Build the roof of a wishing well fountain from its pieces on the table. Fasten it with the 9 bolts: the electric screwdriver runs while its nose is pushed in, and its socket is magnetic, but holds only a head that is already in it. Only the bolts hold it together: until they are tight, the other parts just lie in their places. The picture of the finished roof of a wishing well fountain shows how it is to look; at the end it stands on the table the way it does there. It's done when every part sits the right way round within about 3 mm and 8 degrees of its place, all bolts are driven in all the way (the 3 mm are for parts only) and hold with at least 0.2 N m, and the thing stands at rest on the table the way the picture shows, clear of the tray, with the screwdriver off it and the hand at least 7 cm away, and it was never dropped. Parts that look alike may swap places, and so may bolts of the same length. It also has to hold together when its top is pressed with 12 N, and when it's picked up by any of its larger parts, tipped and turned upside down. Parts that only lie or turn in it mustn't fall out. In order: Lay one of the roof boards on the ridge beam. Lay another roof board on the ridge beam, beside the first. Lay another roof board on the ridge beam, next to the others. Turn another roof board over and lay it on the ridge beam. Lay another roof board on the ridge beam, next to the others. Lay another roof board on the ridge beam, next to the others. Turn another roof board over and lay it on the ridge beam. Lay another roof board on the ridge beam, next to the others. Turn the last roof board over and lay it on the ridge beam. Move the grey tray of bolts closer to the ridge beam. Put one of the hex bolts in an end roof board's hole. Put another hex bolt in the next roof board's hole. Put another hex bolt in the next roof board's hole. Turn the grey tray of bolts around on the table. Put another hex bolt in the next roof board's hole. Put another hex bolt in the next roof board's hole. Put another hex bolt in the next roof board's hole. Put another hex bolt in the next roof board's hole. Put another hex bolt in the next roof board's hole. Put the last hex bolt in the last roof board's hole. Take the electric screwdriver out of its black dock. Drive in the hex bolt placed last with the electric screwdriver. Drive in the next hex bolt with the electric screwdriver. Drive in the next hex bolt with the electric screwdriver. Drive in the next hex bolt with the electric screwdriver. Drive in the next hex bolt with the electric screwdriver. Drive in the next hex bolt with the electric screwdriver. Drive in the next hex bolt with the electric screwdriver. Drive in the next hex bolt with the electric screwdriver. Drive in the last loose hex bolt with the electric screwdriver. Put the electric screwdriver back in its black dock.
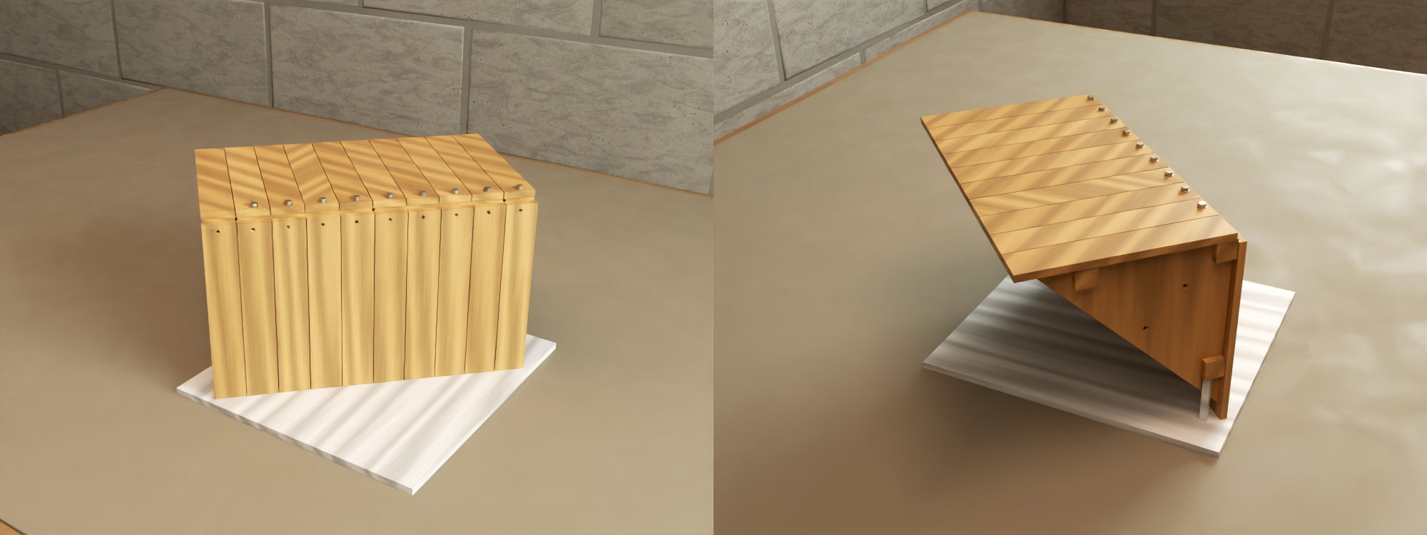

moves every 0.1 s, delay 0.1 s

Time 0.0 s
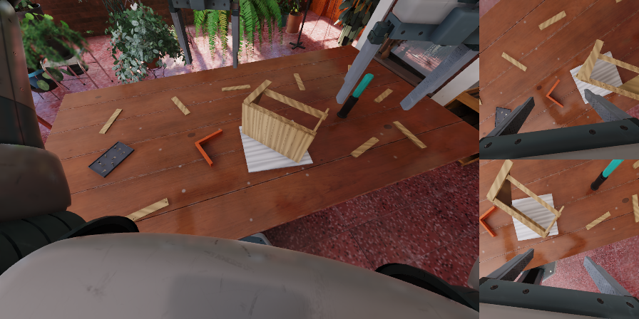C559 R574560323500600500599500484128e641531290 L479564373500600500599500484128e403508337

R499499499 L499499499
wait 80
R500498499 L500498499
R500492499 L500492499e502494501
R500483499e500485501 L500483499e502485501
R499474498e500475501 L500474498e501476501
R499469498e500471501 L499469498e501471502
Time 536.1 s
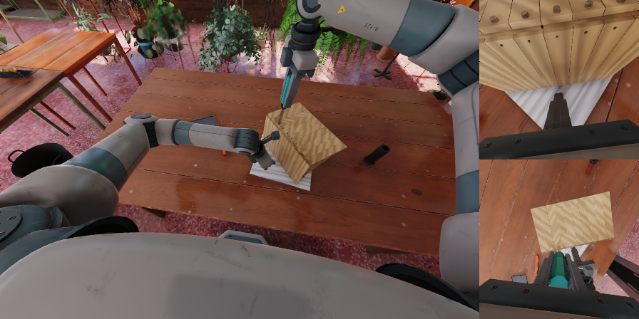C559 R539592363500600500510500401028e610538320 L536657343547586523544499410000e421599339

R500508500
hold
R501507500
hold
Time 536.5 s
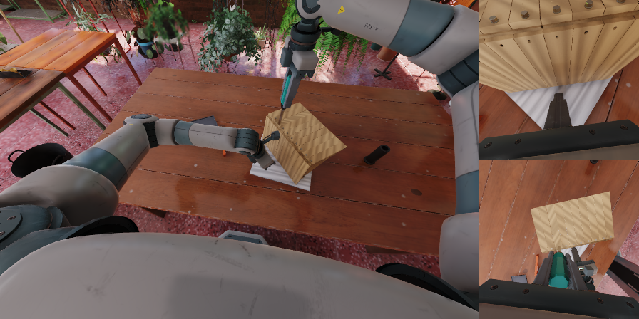C559 R539592363500600500510500401028e610538320 L536657343547586523544500410000e421599339

hold
R500507500
hold
R500508500
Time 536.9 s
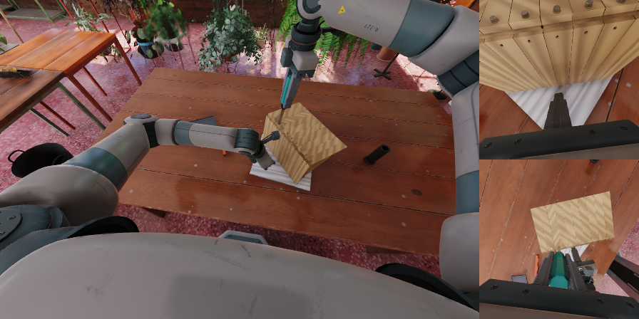C559 R539592363500600500510500401028e610538320 L536657343547586523544499410000e421599339

hold
hold
hold
R500507500
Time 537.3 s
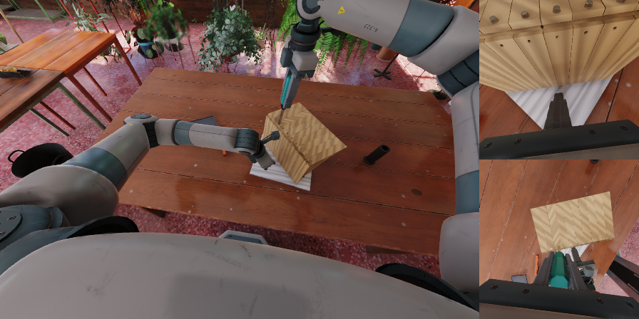C559 R539592363500600500510500401028e610538320 L536657343547586523544500410000e421599339

hold
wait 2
Re497534504
R500505500
R501500500e498517502
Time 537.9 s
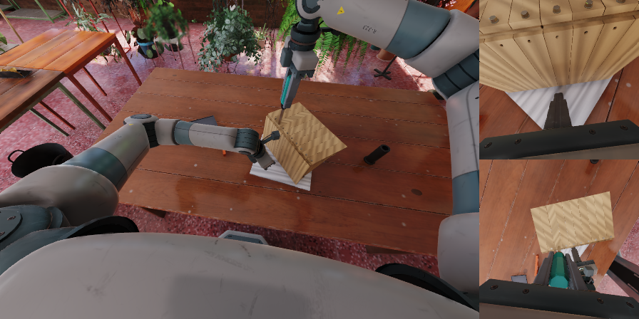C559 R539591363501600501510500401028e609543321 L536656343547586523544499410000e421599340

R501495500e501495499
R500490499e501485499
R500488500e500482499 L498510499
R499487501e498481499
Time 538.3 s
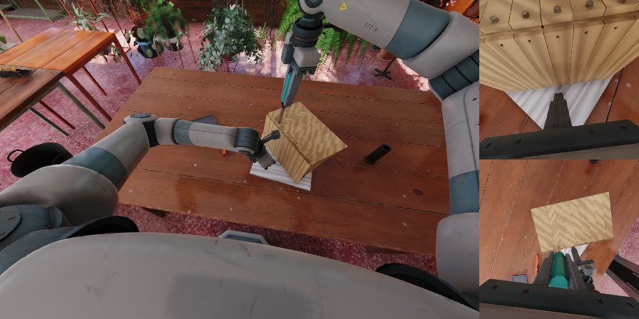C559 R539590363500600500510500401028e610542320 L536657343546586522544499410000e421600339

R498490503e496483500
R495494509e492484502
R493497514
R492500515
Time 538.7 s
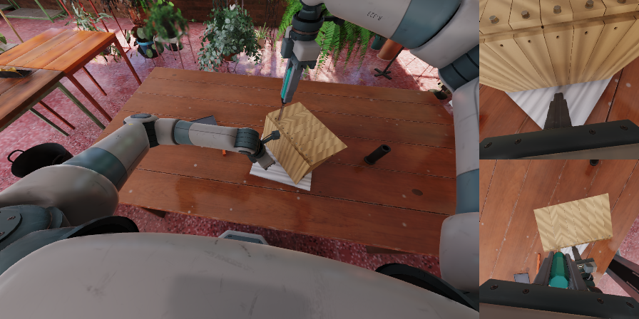C559 R538587365500600500510500401028e608535320 L536657343546586522544499410000e421599339

R494503513
R497502508 L498511499
hold
hold
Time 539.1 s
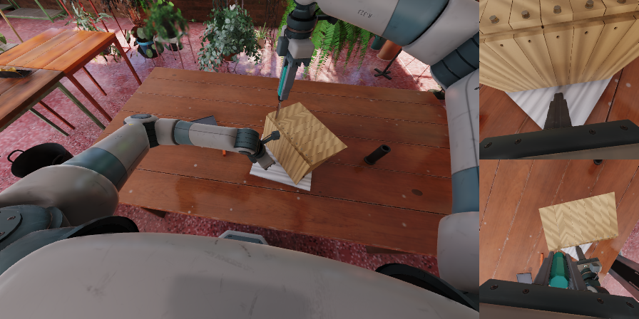C559 R536588369500600500510500401028e605535321 L536657343547586522544499410000e421599339

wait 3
R499501500
R499503500
R499506499
R499507499
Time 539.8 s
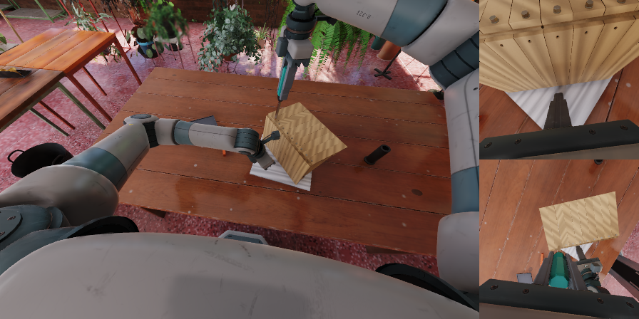C559 R536589369500600500510500401028e605535322 L536657343547586522544499410000e421599339

R500508499
R500509500
hold
hold
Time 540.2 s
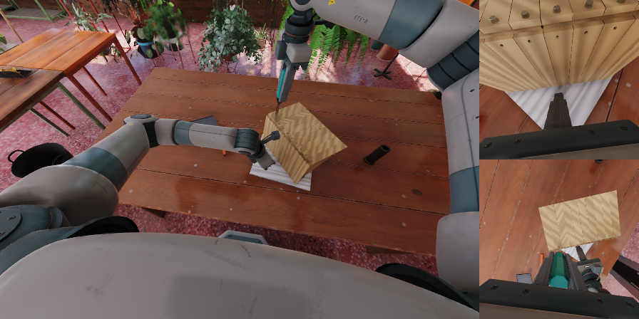C559 R536591369500600501510501401028e605536322 L536657343547586523544499410000e421599339

hold
R500506500
R500507500
hold
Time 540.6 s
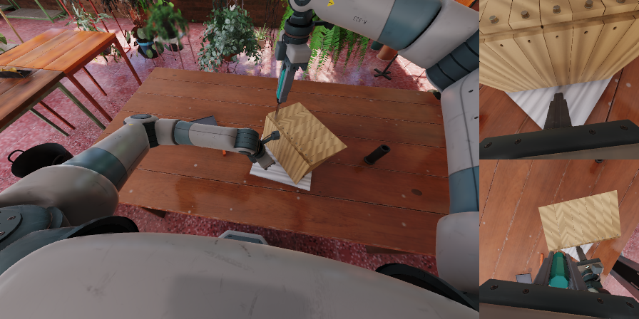C559 R536591369500600501510501401028e605537322 L536657343547586523544499410000e421599339

hold
hold
R500507500
hold
